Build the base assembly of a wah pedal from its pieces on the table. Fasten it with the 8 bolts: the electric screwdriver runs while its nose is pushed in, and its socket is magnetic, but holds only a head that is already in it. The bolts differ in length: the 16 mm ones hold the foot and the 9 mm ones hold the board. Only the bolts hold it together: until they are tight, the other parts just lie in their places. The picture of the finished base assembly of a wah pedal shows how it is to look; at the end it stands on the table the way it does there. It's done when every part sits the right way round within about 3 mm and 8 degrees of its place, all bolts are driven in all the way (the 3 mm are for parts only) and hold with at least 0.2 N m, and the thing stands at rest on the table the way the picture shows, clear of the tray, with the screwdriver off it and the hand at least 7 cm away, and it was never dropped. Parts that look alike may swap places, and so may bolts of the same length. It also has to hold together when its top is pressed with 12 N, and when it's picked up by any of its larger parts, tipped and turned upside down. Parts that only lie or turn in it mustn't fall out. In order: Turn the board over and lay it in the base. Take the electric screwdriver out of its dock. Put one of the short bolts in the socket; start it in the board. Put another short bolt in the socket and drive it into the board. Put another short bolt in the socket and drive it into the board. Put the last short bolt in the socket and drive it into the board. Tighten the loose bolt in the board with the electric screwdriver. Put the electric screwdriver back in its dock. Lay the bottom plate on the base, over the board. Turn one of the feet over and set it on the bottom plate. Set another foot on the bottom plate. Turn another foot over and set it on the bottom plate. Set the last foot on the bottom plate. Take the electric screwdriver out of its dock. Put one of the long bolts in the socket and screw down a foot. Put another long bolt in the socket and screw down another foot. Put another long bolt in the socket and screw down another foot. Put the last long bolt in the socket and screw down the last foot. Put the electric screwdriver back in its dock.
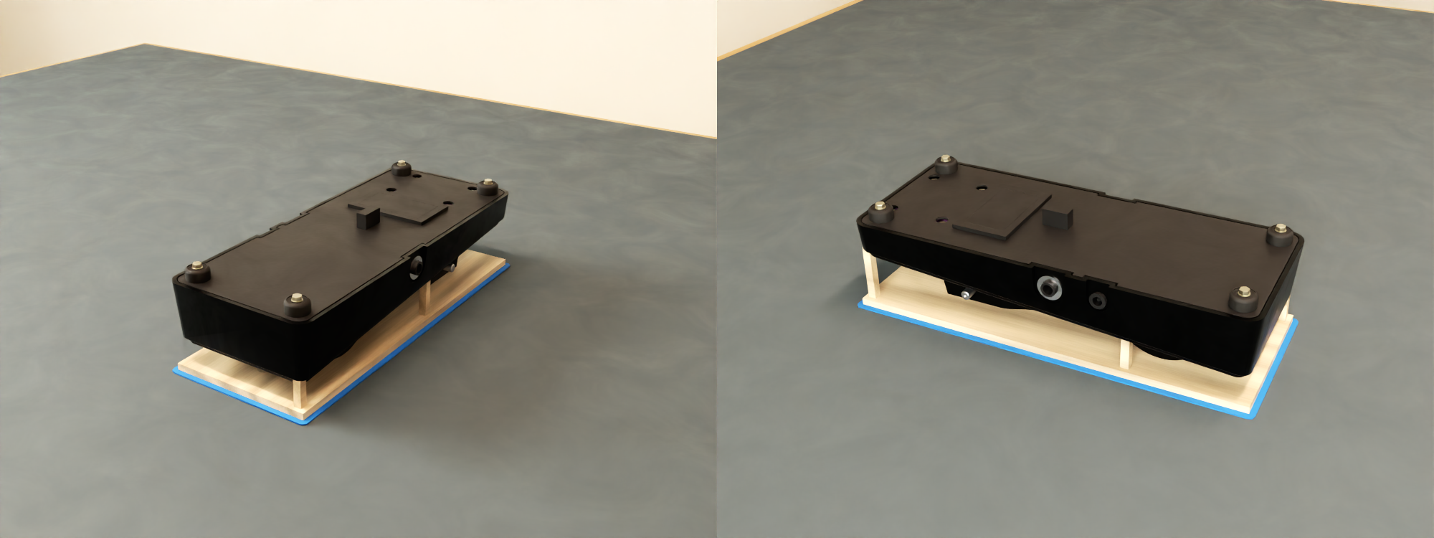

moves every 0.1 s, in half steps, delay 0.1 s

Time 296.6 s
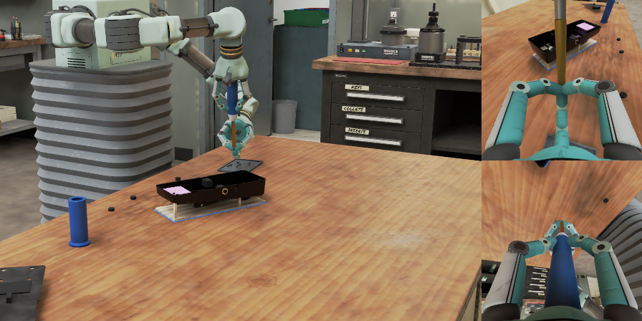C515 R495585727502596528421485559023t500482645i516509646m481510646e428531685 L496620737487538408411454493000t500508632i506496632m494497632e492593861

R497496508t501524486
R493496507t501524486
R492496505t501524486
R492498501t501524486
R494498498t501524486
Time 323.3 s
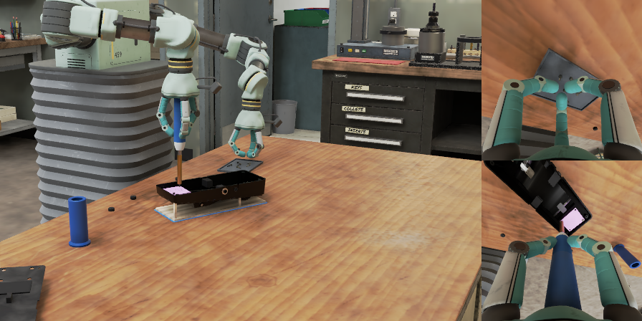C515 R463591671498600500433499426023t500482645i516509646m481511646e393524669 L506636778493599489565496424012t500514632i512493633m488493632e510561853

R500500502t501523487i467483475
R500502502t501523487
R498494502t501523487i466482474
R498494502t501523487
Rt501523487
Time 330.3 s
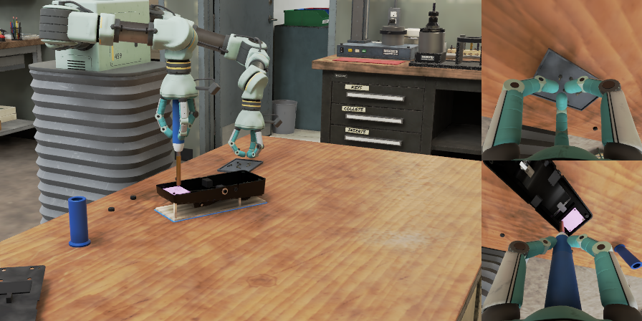C515 R462592671499600500433499426023t500482645i516509646m481511646e392526669 L506635778493599489565496424012t500514632i512493633m488493632e510561853

Rt501522487
Rt501522487
Rt501522487
Rt501522487
Rt501522487
Rt501522487
Rt501522487
Rt501522487
Rt501522487
Rt501522487
Rt501522487
Rt501522487
Rt501522487
Rt501522487
Rt501522487
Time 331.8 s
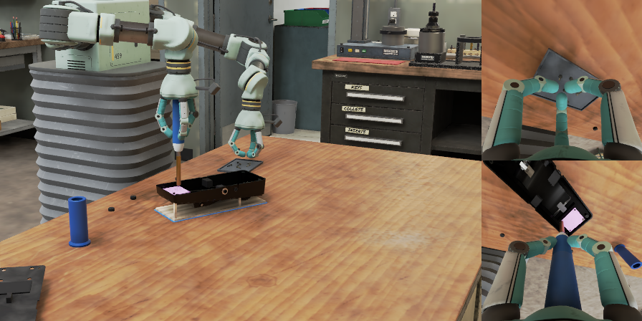C515 R462592671499600500433499426023t500482645i516509646m481511646e392526669 L506635778493599489565496424012t500514632i512493633m488493632e510561853

Rt501522488i466483475
Rt501522488
Rt501522488m532483477
Rt501522488
Rt501522487
Rt501522487i466483474
Rt501522487
Rt501522487
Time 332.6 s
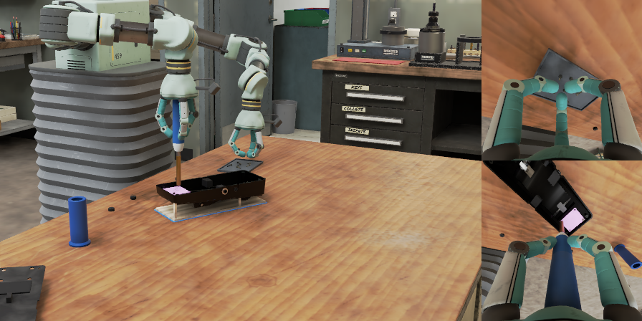C515 R462592671499600500433499426023t500482645i516509646m481511646e392526669 L506635778493599489565496424012t500514632i512493633m488493632e510561853

Rt501522487
Rt501522487
Rt501522487
Rt501522488
Rt501522488
Rt501522487
Rt501522487m533484477
Rt501522487
Rt501522487
Rt501522488
Rt501522488
Rt501522488
Rt501522488
Rt501522488
Rt501522488
Rt501522488
Rt501522488
Rt501522488
Rt501522488
Rt501522488
Rt501522488
Rt501522488
Rt501522488
R498496504t501522488
Rt501522488
R498498506t501522488i467483475
Rt501522488
R496496504t501522488
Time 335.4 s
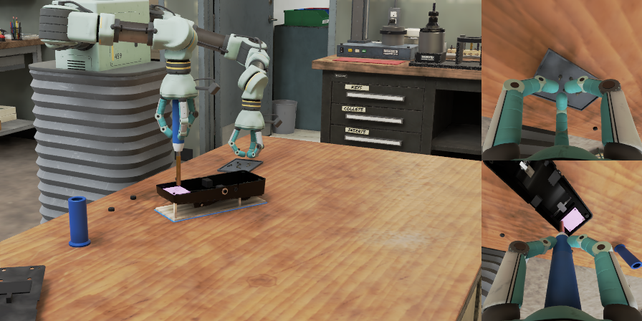C515 R462592671499600500433499426023t500482645i516509646m481511646e392526669 L506635778493599489565496424012t500514632i512493633m488493632e510561853

Rt501522488
Rt501522488
R498496500t501522488
R500496500t501522488
Rt501522488i466483474
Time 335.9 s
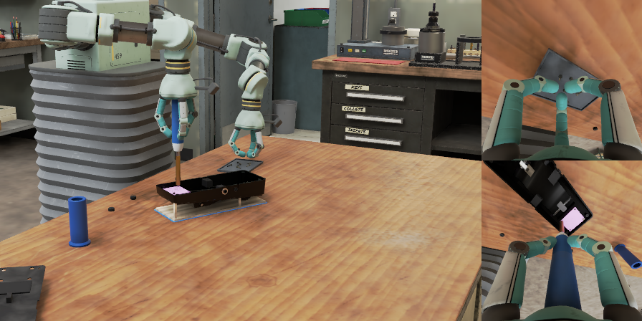C515 R462592671499600500433499426023t500482645i516509646m481511646e391526668 L506636778493599489565496424012t500514632i512493633m488493632e510561853

R504496504t501522488
R501496506t501522488
R499496506t501522488i466483475
Rt501522488i467484475
Rt501522488
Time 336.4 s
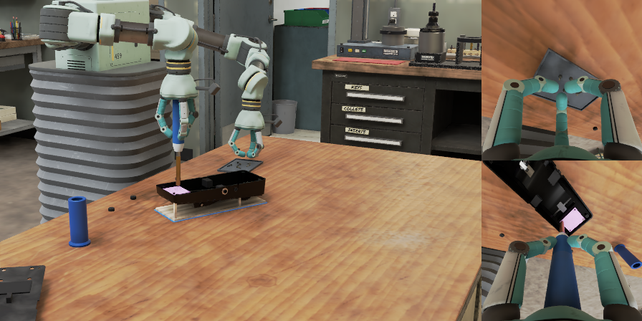C515 R462592671499600500433499426023t500482645i516509646m481511646e392526669 L506635778493599489565496424012t500514632i512493633m488493632e510561853

Rt501522488
R498498502t501522488
Rt501522488
Rt501522488
Rt501522488
Rt501522488
Rt501522488
Rt501522488
Rt501522488
Rt501522488
Rt501522488
Rt501522488
Rt501522488
Rt501522488
Rt501522488
Rt501522488
Rt501522488
Rt501522488
Rt501522488
Rt501522488
Rt502522488
Rt502522488
Rt502522488
Rt502522488
Rt502522488
Rt502522488
Rt502522488
Rt502522488
Rt502522488
Rt502522488
Rt502522488
Rt502522488
Rt502522488
Rt502522488
Rt502522488
Rt502522488
Rt502522488
Rt502522488
Rt502522488
Rt502522488
Rt502522488
Rt502522488
Rt502522488
Rt502522488
Rt502522488
Rt502522488
Rt502522488
Rt502522488m532483477
Rt502522488
Rt502522488
Rt502522488i466484475
Rt502522488
Rt502522488
Rt502522488
Rt502522488
Rt502522488
Rt502522488
Rt502522488
Rt502522488
Rt502522488
Rt502522488
Rt502522488
R498504504t502522488
R498510504t502522488
R498516504t502522488i467483475
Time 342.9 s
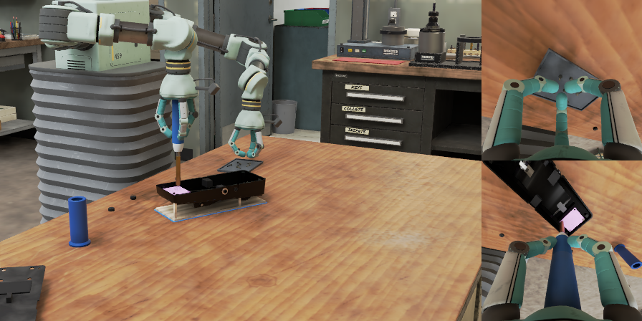C515 R462592671499600500433499426023t500482645i516509646m481511646e392526668 L506635778493599489565496424012t500514632i512493633m488493632e510561853

R498518502500500500500t502522488
R498518502t502522488
R498518502t502522488
Rt502522488i467484476
Rt500524486i468482476m531482478
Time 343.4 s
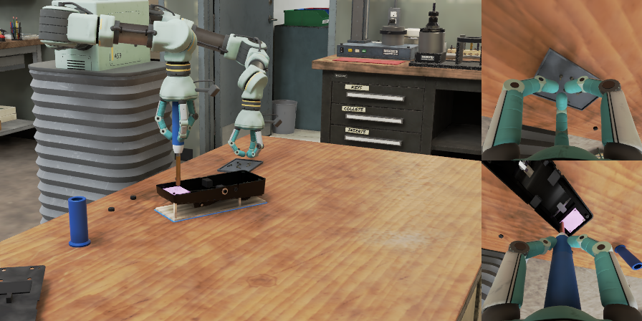C515 R462593671499600499433499426023t500483645i516509646m481511645e392527669 L506635778493599488565496424012t500514632i512493633m488493632e510562853

hold
R496516500
R496510502
R496504502
R496498502
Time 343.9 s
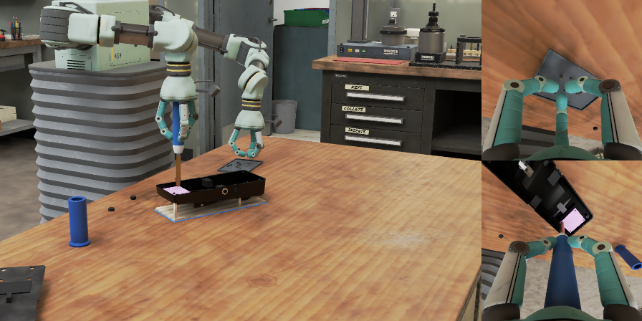C515 R462594671499600499433499426022t500483645i516509646m481511646e392527669 L506636778493599489565496424012t500514632i512493633m488493632e510562853

R496494500
R496492502
R498492502
hold
hold
